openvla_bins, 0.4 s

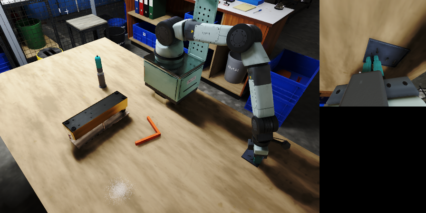R 432 234 906, 17 76 63, 26 -65 71, 10. Camera 790, 4 -73 -68

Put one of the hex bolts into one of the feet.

128 128 128 128 128 128 29
